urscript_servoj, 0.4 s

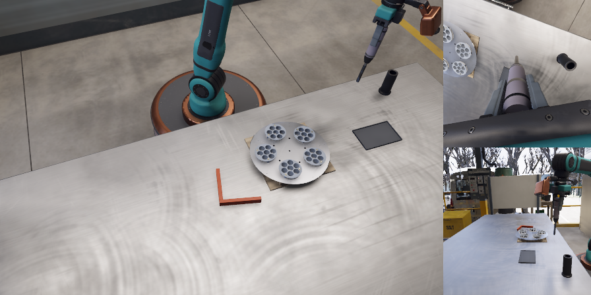R joints -68 5 85 -8 93 14, 326 576 299, 11 -9 -99, -80 59 -14, 32. Base. Camera 1384 87 1046, -63 -1 -78, -2 100 0
servoj([-1.1854, 0.0799, 1.4750, -0.1351, 1.6309, 0.2456])
rq_move(180)
set_base([0.000, 0.000, 0.0000])

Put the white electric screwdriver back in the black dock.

servoj([-1.2844, 0.1926, 1.3021, -0.0561, 1.6384, 0.3476])
rq_move(254)
set_base([0.000, 0.000, -0.0001])
